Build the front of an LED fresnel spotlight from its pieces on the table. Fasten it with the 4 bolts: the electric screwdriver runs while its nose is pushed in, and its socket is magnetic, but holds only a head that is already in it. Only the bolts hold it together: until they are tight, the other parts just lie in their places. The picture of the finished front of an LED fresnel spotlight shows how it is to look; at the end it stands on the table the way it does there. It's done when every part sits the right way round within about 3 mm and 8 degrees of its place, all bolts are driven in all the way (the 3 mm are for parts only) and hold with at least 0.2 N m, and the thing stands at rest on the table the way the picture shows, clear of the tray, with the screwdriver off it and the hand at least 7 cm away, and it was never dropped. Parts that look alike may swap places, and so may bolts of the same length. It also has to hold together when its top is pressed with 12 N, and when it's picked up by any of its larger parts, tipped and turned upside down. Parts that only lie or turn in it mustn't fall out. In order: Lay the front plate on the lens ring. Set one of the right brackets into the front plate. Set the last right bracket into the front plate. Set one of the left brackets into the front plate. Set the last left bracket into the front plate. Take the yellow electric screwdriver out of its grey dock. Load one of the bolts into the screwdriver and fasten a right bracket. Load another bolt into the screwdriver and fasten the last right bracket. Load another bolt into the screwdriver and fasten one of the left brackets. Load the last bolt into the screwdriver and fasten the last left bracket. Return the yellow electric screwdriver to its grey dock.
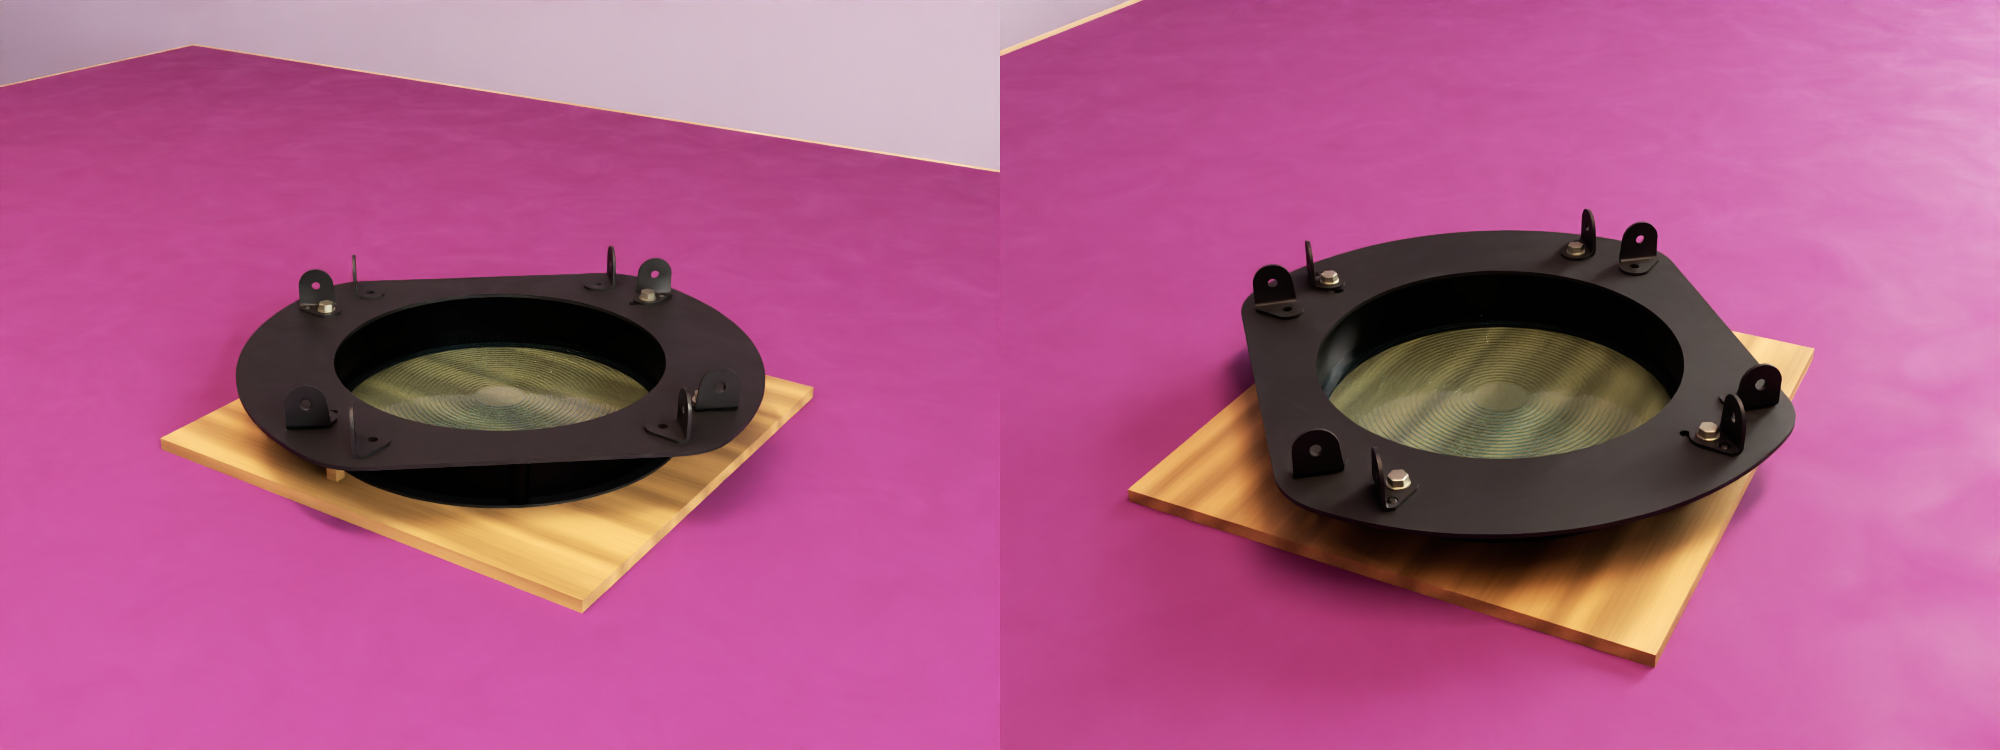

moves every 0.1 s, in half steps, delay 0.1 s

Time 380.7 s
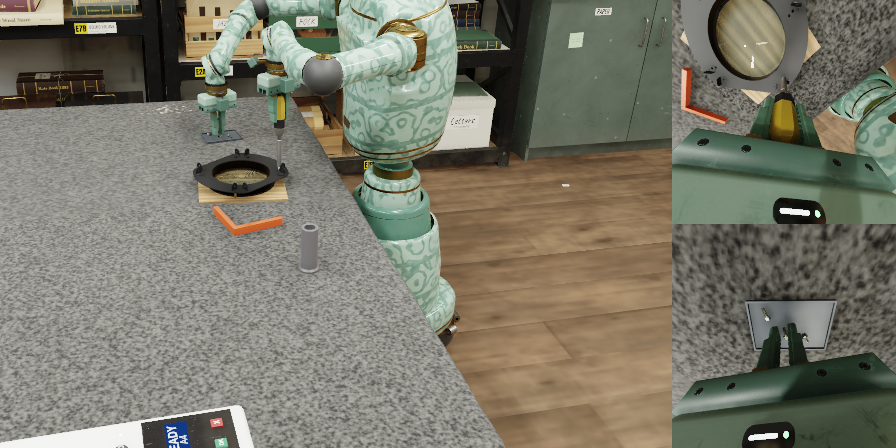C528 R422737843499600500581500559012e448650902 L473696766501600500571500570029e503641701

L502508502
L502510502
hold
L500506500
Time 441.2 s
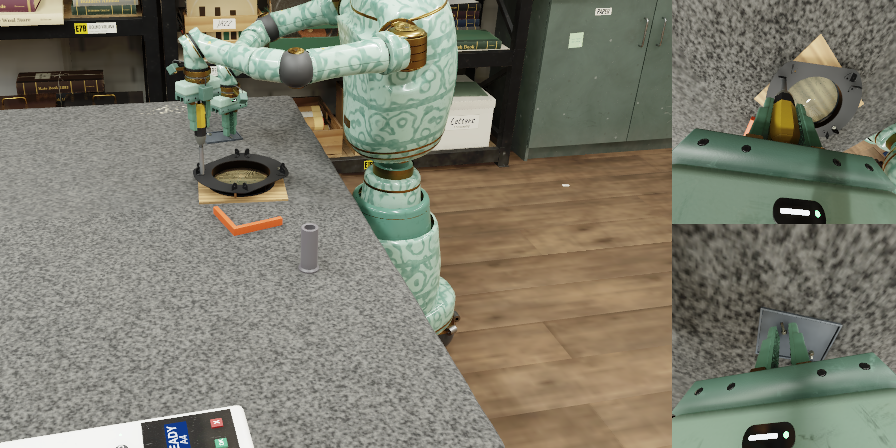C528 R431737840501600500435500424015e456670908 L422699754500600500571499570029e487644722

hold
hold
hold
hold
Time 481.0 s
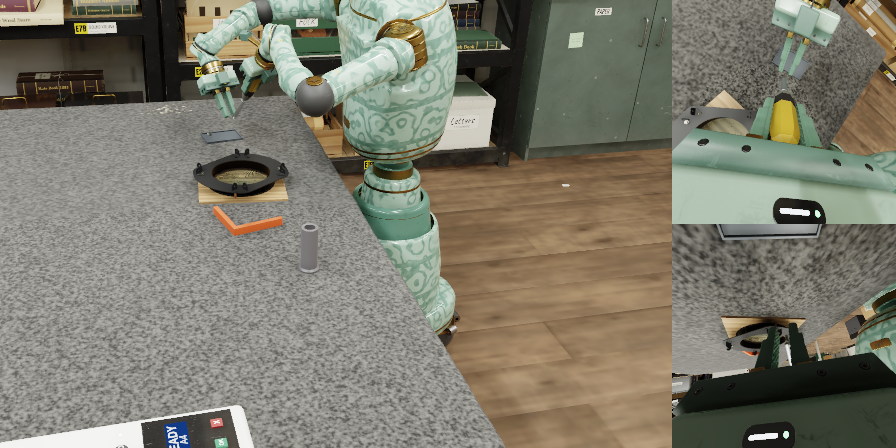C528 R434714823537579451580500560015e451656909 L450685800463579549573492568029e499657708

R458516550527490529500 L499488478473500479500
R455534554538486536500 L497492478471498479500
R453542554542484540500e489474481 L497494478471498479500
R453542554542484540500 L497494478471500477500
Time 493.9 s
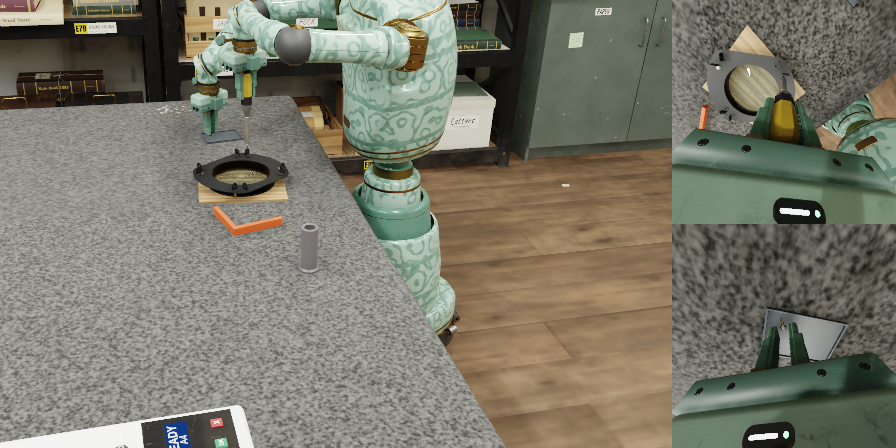C528 R416737844500600500566500575015e448654902 L449690787500600500571499570029e486632725

L504522498
L502516498
L502510498
L502508498
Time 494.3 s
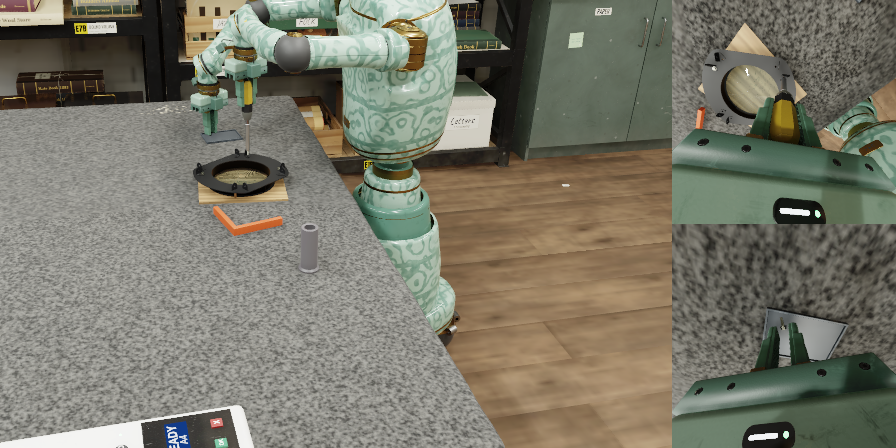C528 R416737844499600500566500575015e448654902 L450693787500600500571499570029e486636724

L500504500
L500502500
hold
L502500498
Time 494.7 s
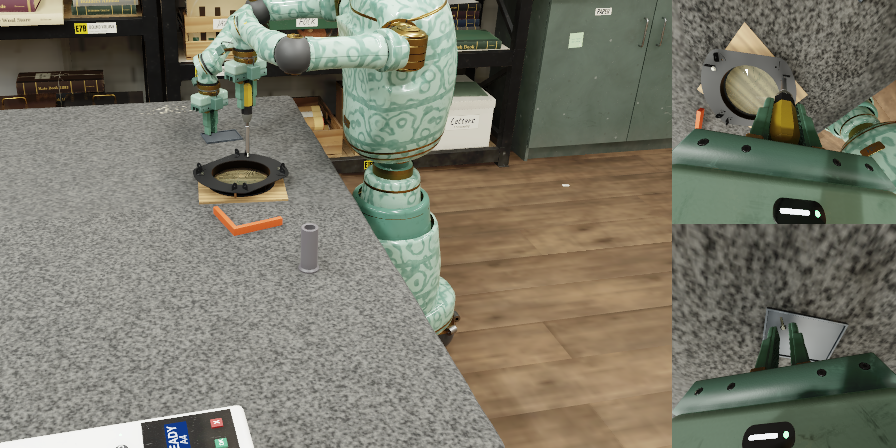C528 R416737844499600500566500575015e448654902 L450695786500600500571499570029e486637724

hold
L504500498
L504500500
L502500502
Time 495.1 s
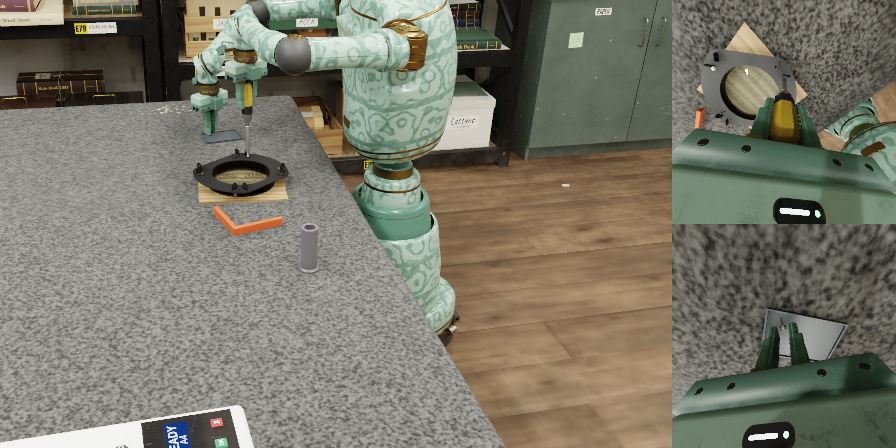C528 R416737844500600500566500575015e448654902 L450695786500600501571499570029e486637723

L500500506
L500500506
L498500504
L496500500
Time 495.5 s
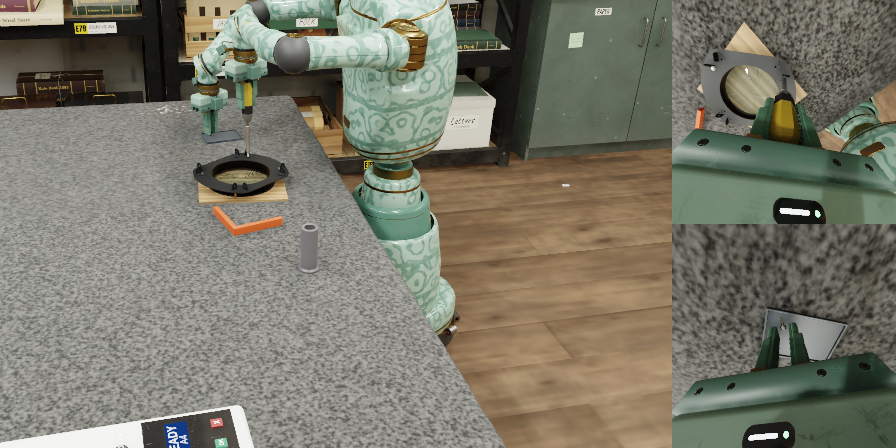C528 R416737844499600500566500575015e448654902 L450695787501600500571500570029e485636724

L496500498
L498498496
L500496496
L502496496
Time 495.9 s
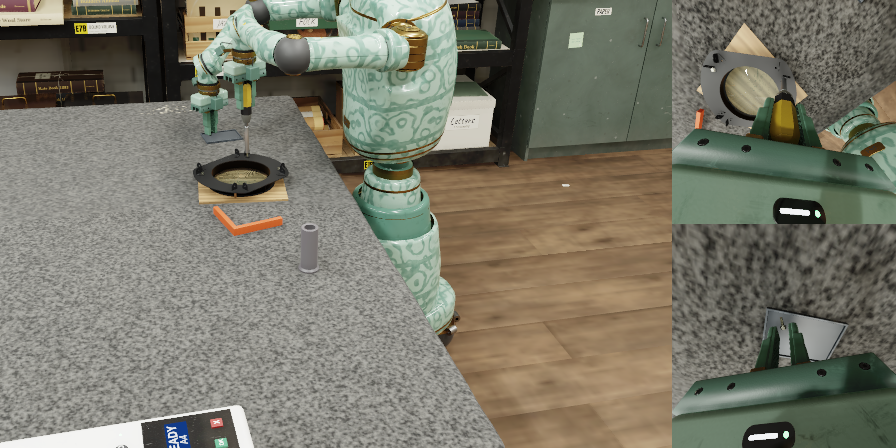C528 R416737844499600500566500575015e448654902 L449695786501600501571499570029e485637724

L504498498
L504500502
L504500504498500502500
L502502502
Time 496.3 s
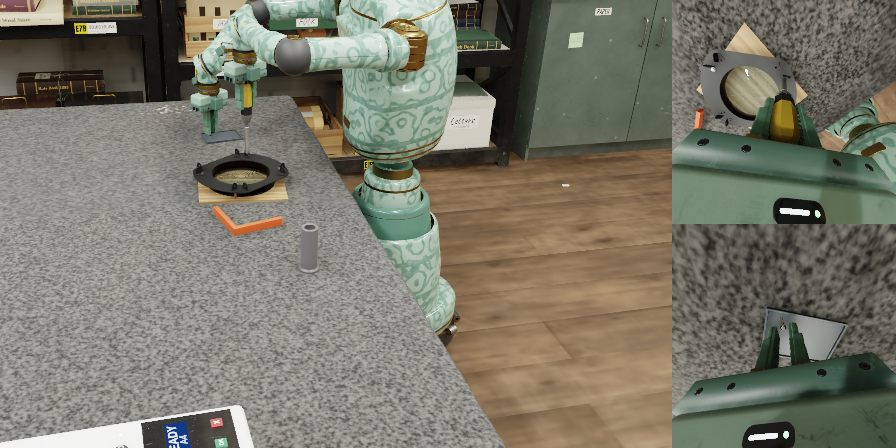C528 R416737844499600500566500575015e448654902 L449695786500600501571499570029e486637724

hold
hold
hold
hold
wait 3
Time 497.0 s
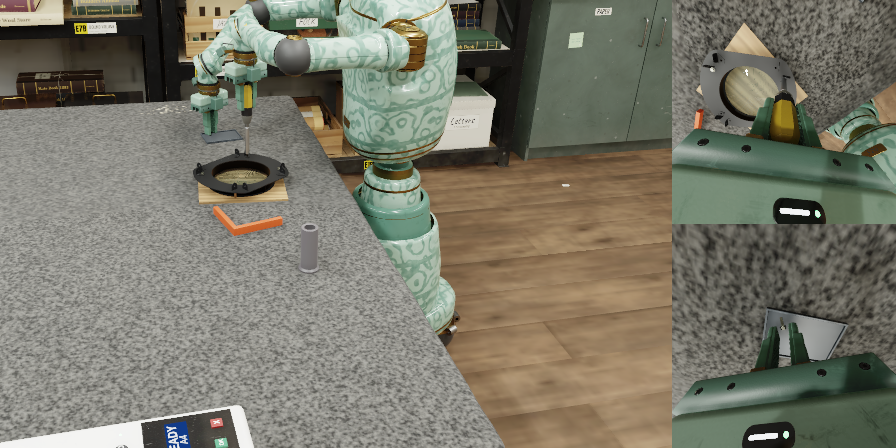C528 R416737844499600500566500575015e448654902 L449696787500600501571500570029e486637724

L500500500
L500504500
L502508500
L502510500
L500512500
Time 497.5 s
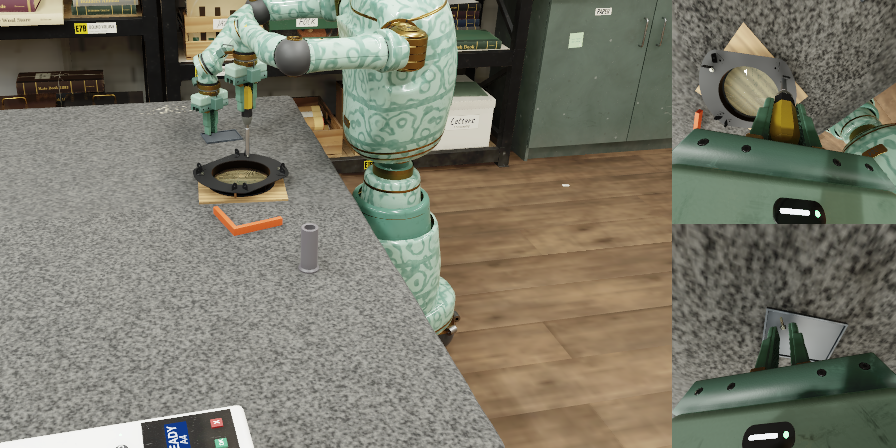C528 R416737844499600500566500575015e448654902 L450697787500600500571500570029e486638724

hold
hold
hold
L500508500
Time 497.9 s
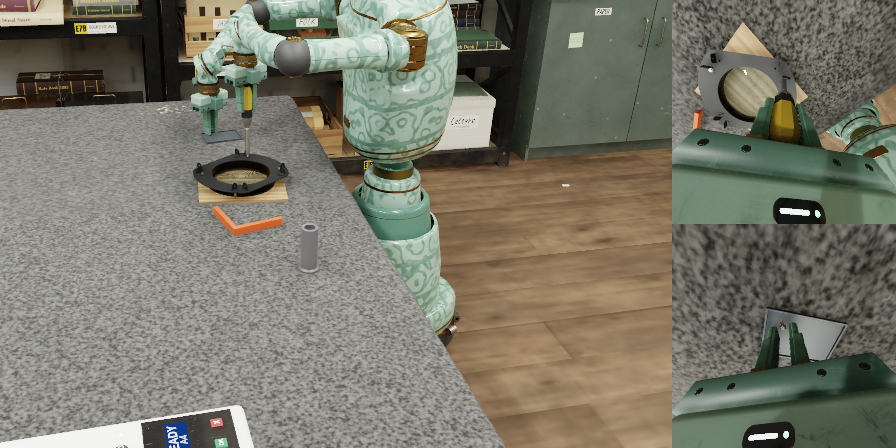C528 R416737844499600500566500575015e448654902 L450697787500600500571500570029e485638724

hold
hold
L500508498
hold
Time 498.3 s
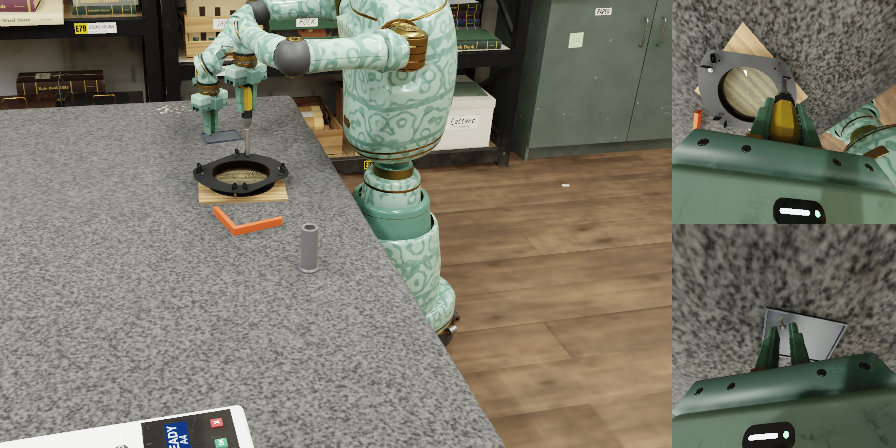C528 R416737844499600500566500575015e448654902 L450698787500600500571500570029e485639724

hold
L500508500
hold
hold
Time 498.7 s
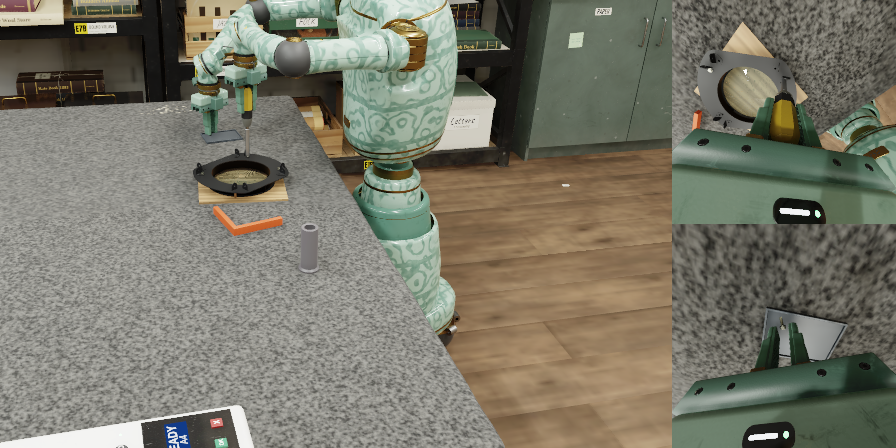C528 R416737844499600500566500575015e448654902 L450698787500600500571500570029e485639724

hold
L500508500
hold
L500508500
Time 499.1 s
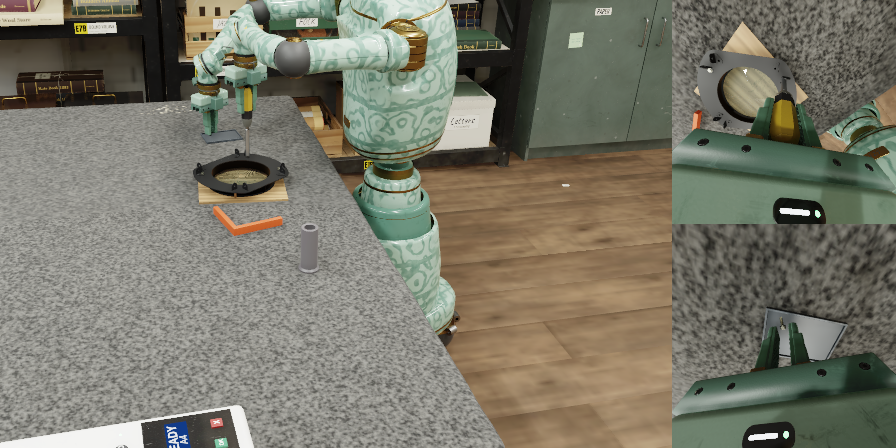C528 R416737844499600500566500575015e448654902 L450698787500600500571500570029e485639724

hold
L500508498
hold
L500508500
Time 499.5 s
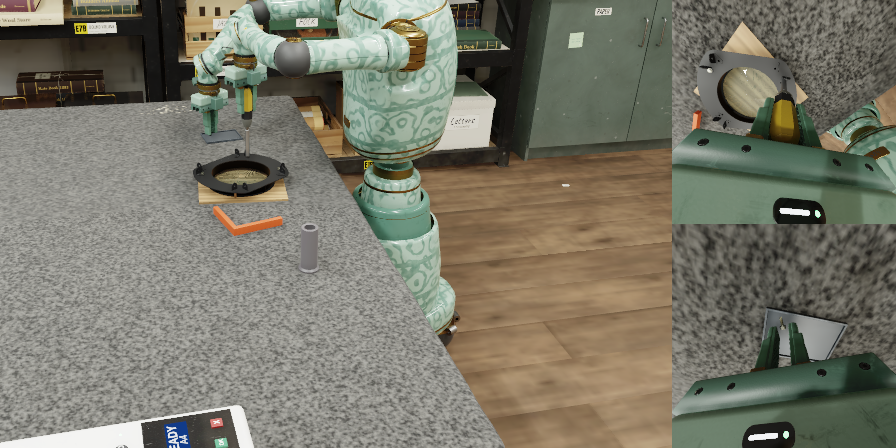C528 R416737844499600500566500575015e448654902 L450698787500600500571500570029e485639724

L500508500
L500508500
hold
L500510500
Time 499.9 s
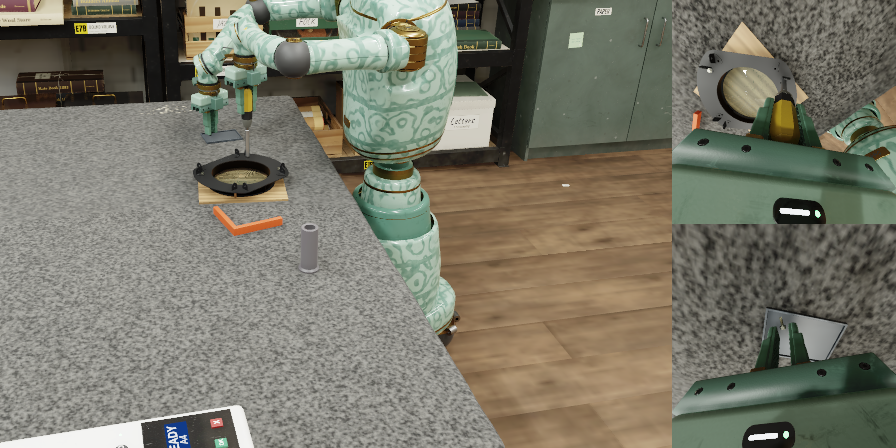C528 R416737844499600500566500575015e448654902 L450699787500600500571500570029e485639724

hold
hold
hold
hold
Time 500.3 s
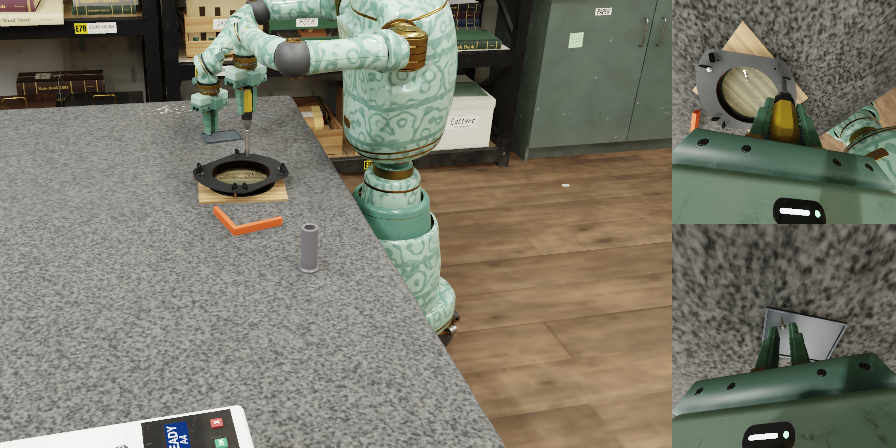C528 R416737844499600500566500575015e448654902 L449699787500600500570500571029e485639724

hold
hold
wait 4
Le502442506
hold
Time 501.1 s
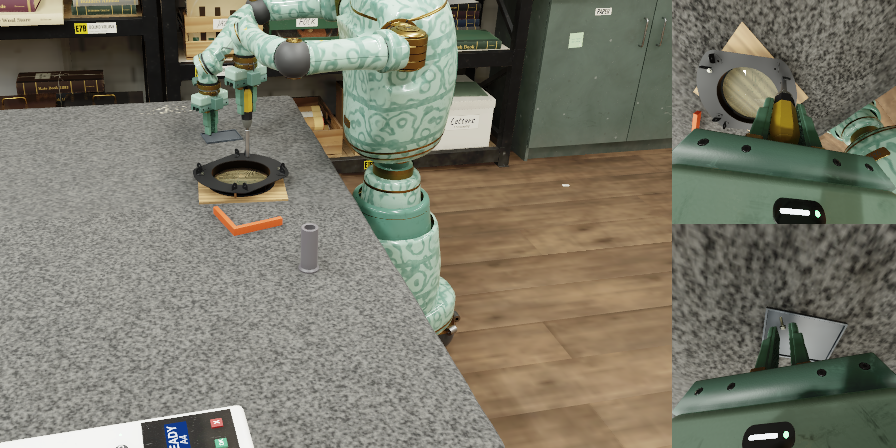C528 R416737844499600500566500575015e448654902 L449699787500600500571500570029e485639724

L502508498
hold
hold
hold
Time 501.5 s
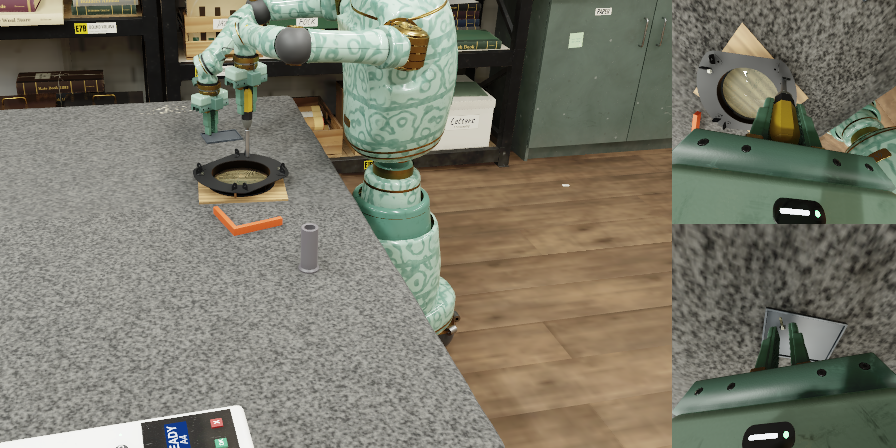C528 R416737844499600500566500575015e449654902 L449699787500600501571500570029e486632725

hold
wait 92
R500500500 L502506498
R500504500500502500500 L500498500
R498508500500504500500 L500492498
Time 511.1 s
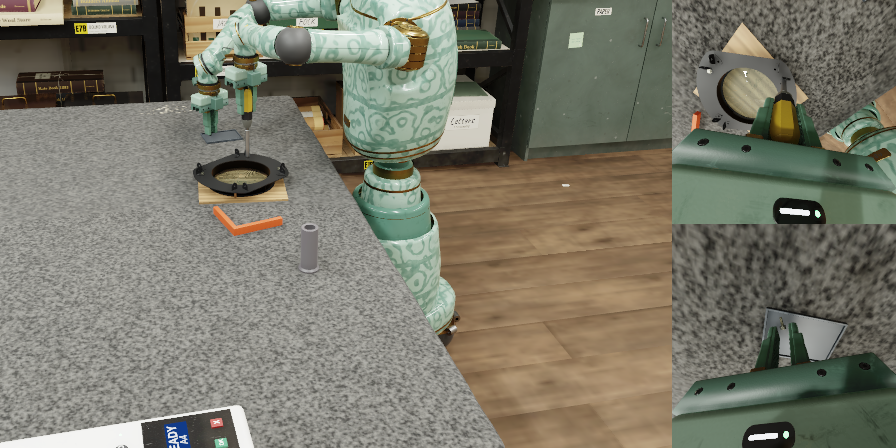C528 R416737844499600500566500575015e449654902 L449699787500600501571500570029e486632725

R498508500 L500488498
R500506500 L502480498
L502462498
R502500500500500502485 L504452500
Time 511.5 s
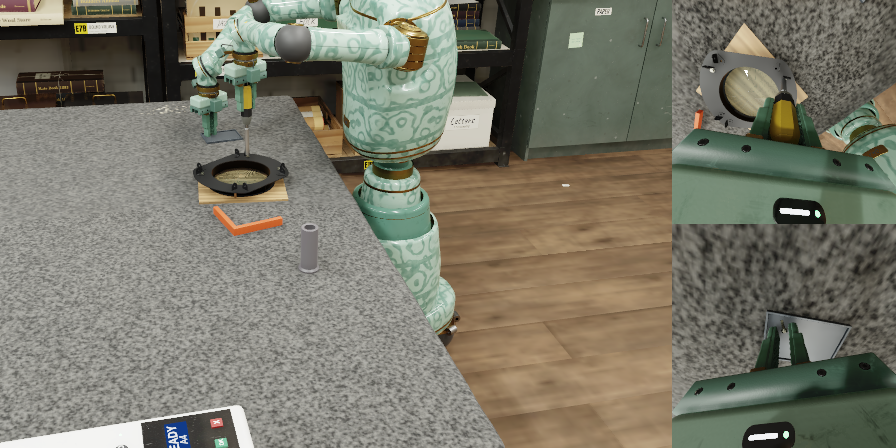C528 R416739844500600500568500574015e449655901 L449695786500600500571500570029e486630725

L502456502
R502500500500500500500 L502466502
hold
L500492500
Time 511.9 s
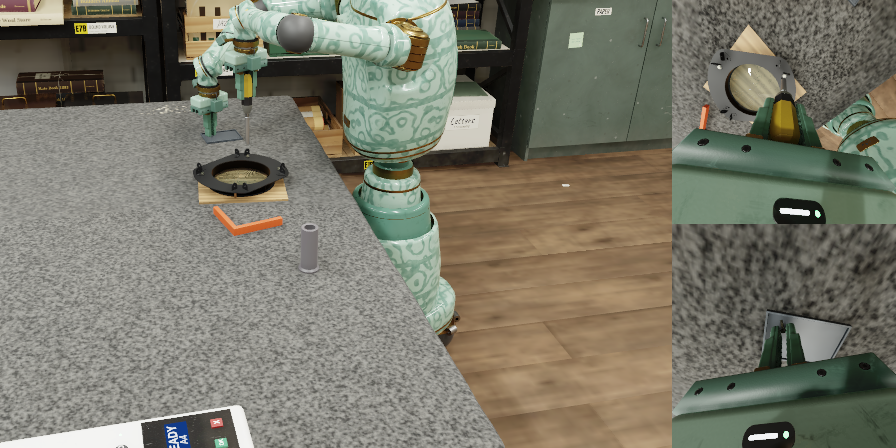C528 R416739844499600500568501574009e449655901 L450688787500600500571500570029e487624725

hold
hold
L502498500
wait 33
R502500500
R506500496
R510498492
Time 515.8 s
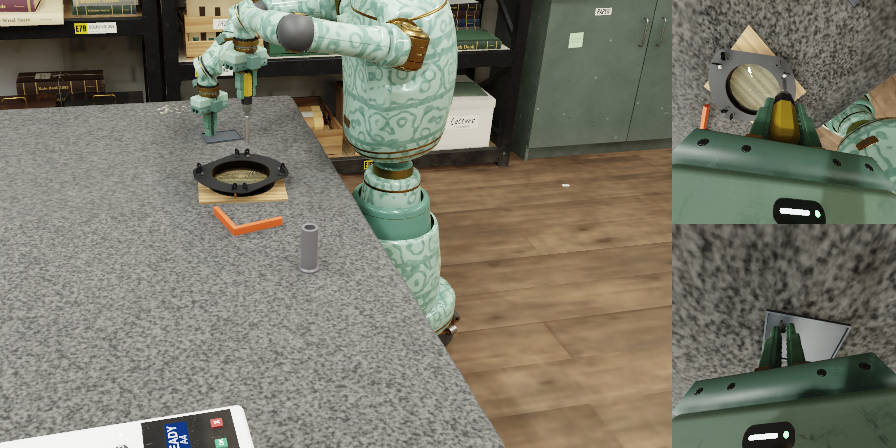C528 R416739844499600500568501574009e449655901 L449687786500600500571500570029e487624725

R511498489
R509498490
R510500492
R510500492500500500514
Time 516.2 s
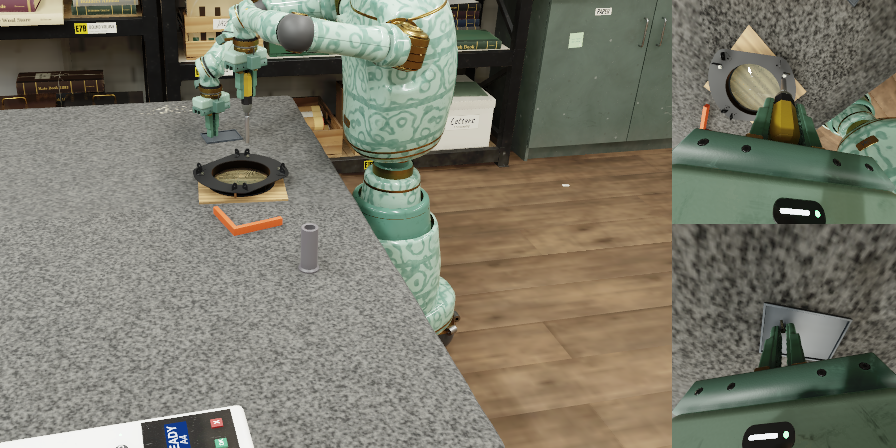C528 R418739842499600500568501574009e448655900 L449687786500600500571500570029e487624725

R506500496500500500507
hold
hold
R502496500
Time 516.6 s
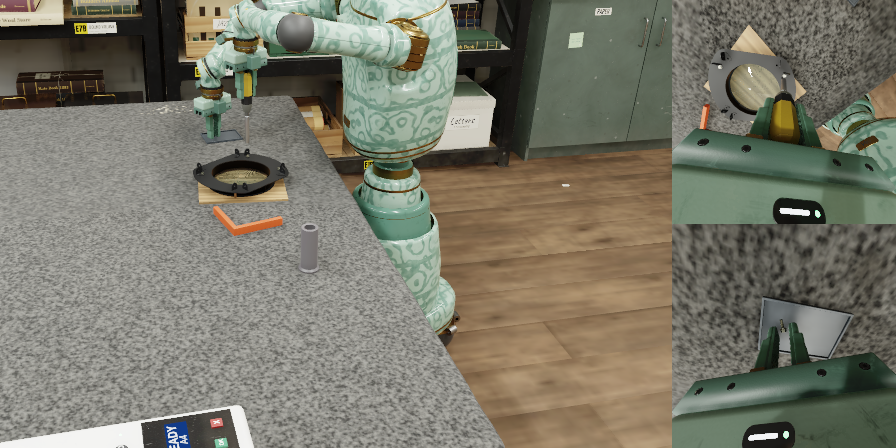C528 R419739841499600500568500574016e448655900 L449687786500600500571500570029e487624725

R502490500
R498484502500500500497
R494486504
R492492508
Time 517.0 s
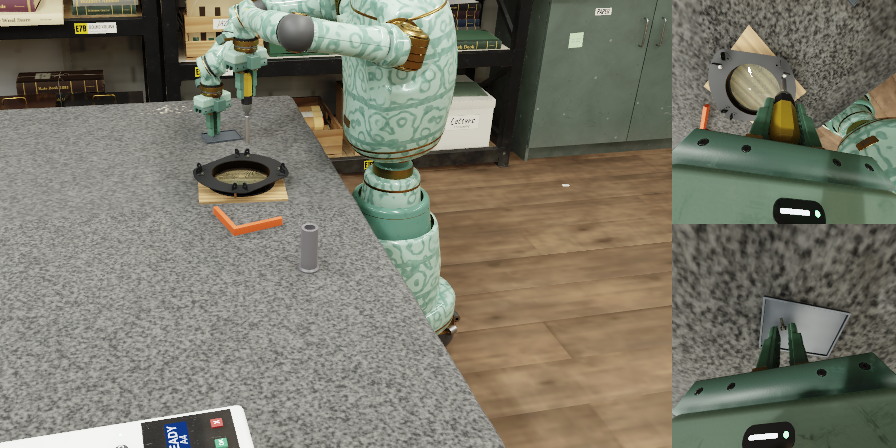C528 R418737841499600500568501574013e448654900 L449687786500600500571500570029e487624725

R493498510
R491500510
R491502510
R492502508
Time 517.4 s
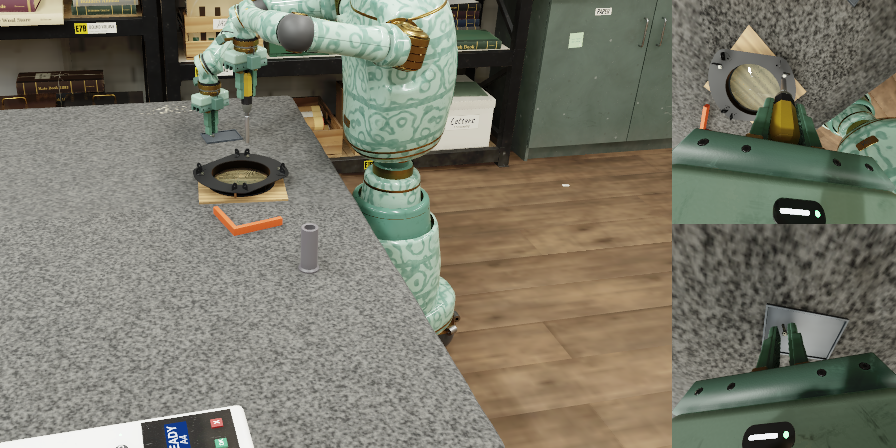C528 R416737843499600500568500574013e448654901 L449687786500600500571500570029e487624725

hold
hold
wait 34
R500500502500504500500
R500502502500506500500
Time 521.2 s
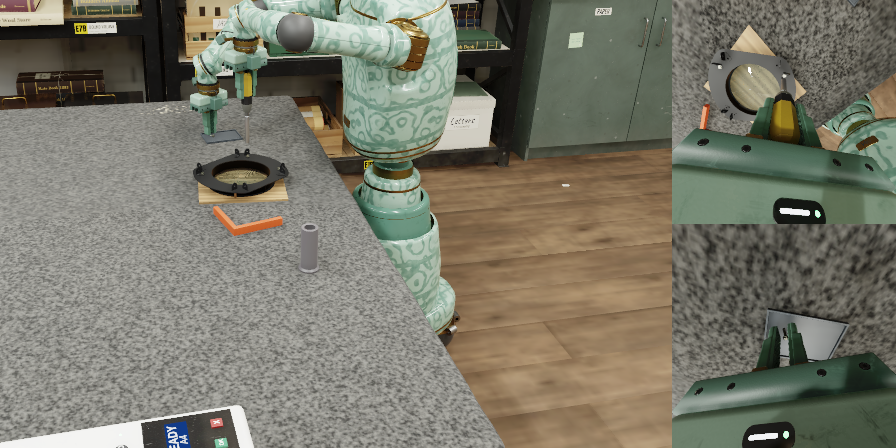C528 R415737844499600500568500574013e449654901 L449687786500600500571500570029e487624725

R500506502
R500506500500502500500
R500504500
R502504500
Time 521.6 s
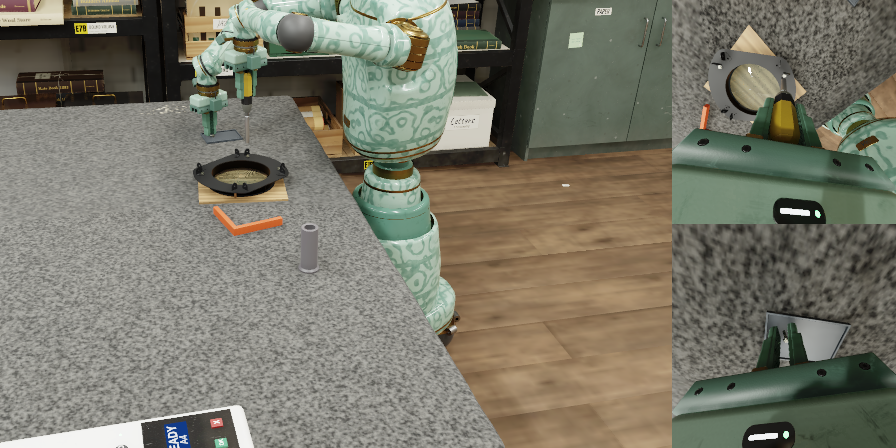C528 R415738844499600500570500572013e449655901 L449687786500600500571500570029e487624725

R502506500
R502506500
R500504500
R500504500
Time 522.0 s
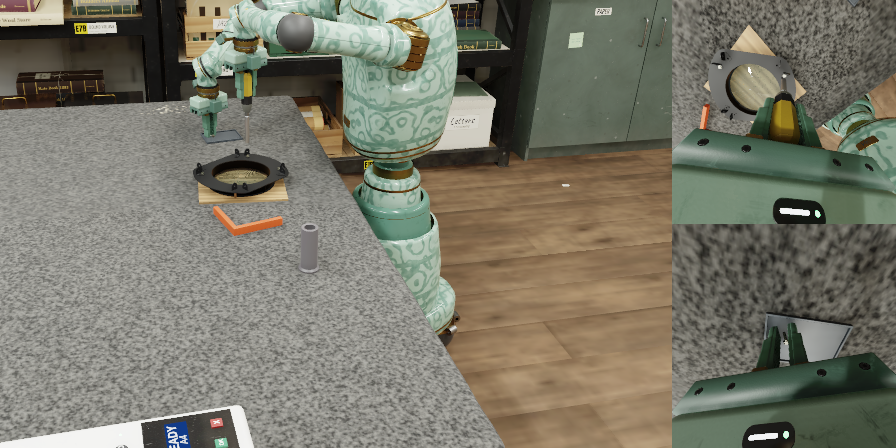C528 R415740844499600500570500571012e449656901 L449687786500600500571500570029e487624725

R502498500
hold
hold
hold
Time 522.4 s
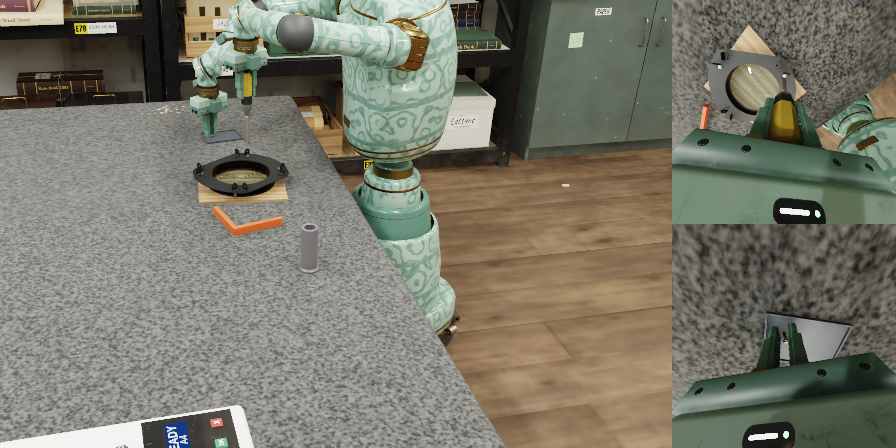C528 R415739844499600500570500571013e449655901 L449688786500600500571500570029e487624725

hold
hold
hold
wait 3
R500500502500500500488
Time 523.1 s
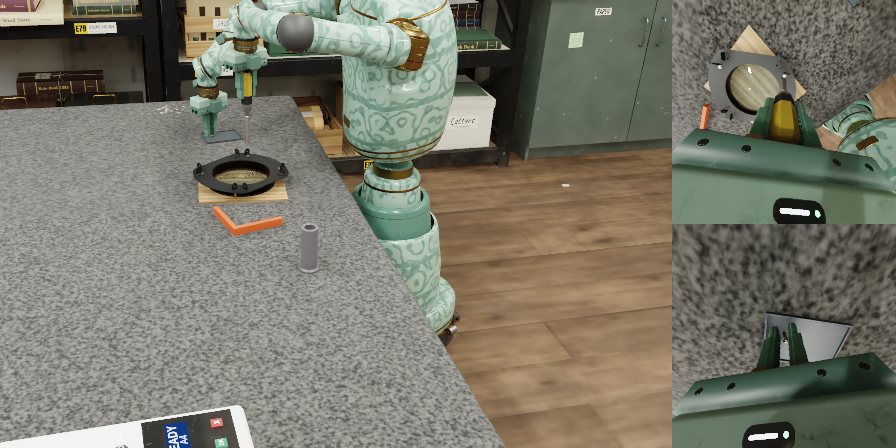C528 R415739844499600500570500571013e449655901 L449687786500600500571500570029e487624725

hold
hold
hold
hold
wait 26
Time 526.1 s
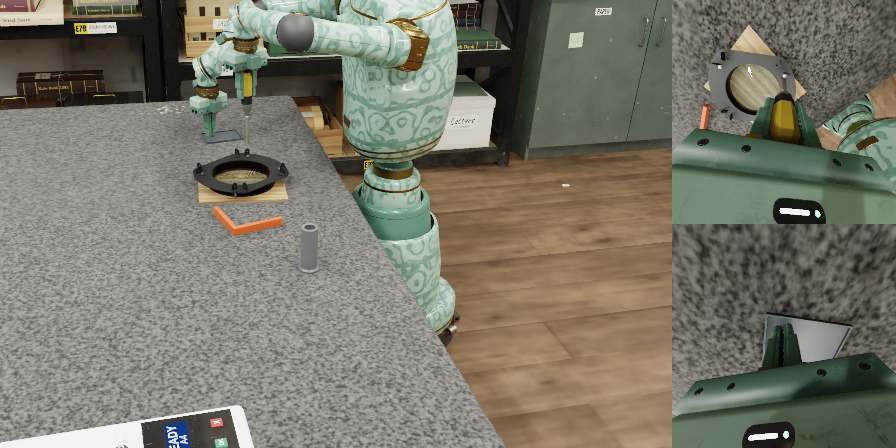C528 R415740844499600500570500571003e449656901 L449687786500600500571500570029e487624725

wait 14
R500486500 L504492504506500506500
R500470500 L507486510517500513500
R506450494496502498500 L509482514525500519500
R515436483490504493500 L511480515527500521500
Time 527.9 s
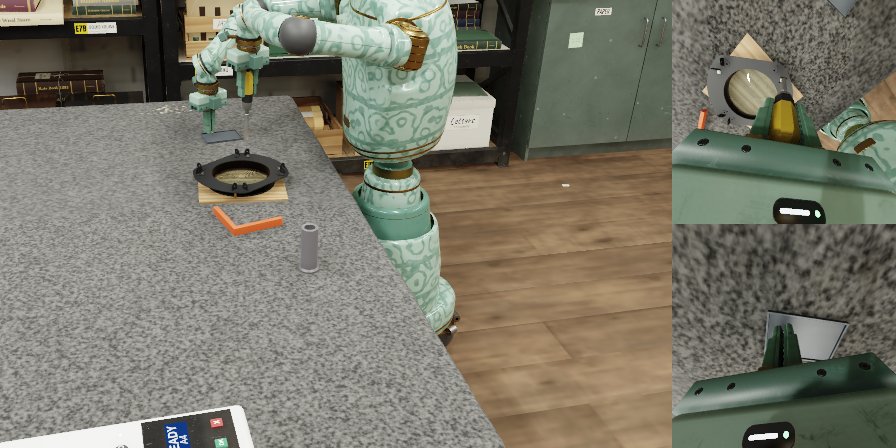C528 R415736844499600500570500571003e449654902 L450686788493599508571499570029e489625722

R530434466477506481500 L513478515529500521500
R547440448462510468500 L513476517529500523500
R559444437454512458500 L513478515529500523500
R561442435452514454500 L513478513529500523500
